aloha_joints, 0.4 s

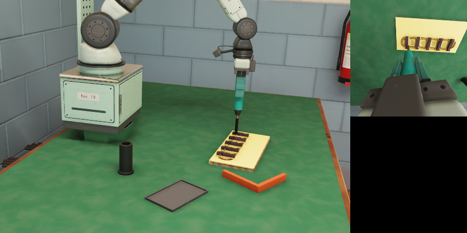R joints -15 39 1 106 0 36 9, 461 100 178, 0 1 -100, 12 -99 -1, 34. Camera 577 -1385 552, -21 93 -31, 97 24 4
[-0.257, 0.674, 0.020, 1.842, -0.006, 0.620, 0.161, 0.36]

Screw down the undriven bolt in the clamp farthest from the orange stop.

[-0.257, 0.687, 0.019, 1.843, -0.006, 0.606, 0.161, 0.00]
